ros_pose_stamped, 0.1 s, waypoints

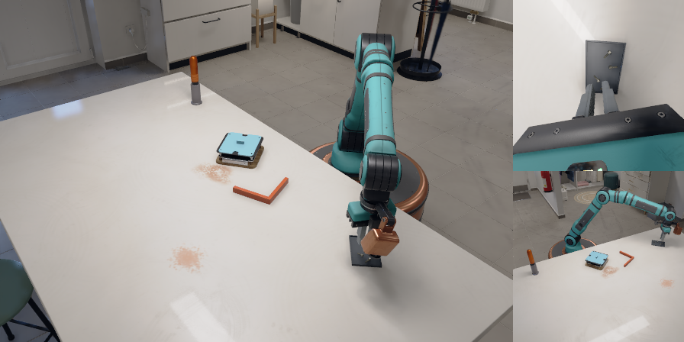R 421 790 823, 0 -7 -100, -100 7 0, 15. Base. Camera 948 1628 1691, -22 -79 -57, -96 27 0
pose: {position: {x: 0.4205, y: 0.7903, z: 0.8235}, orientation: {x: 0.683, y: -0.730, z: 0.025, w: 0.024}}
gripper: {position: 0.0151}
base: {forward: 0.0000, left: 0.0000, turn_left: 0.000}

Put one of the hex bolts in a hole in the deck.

pose: {position: {x: 0.4205, y: 0.7944, z: 0.8087}, orientation: {x: 0.796, y: -0.604, z: 0.035, w: 0.025}}
base: {forward: 0.0003, left: -0.0010, turn_left: 0.000}
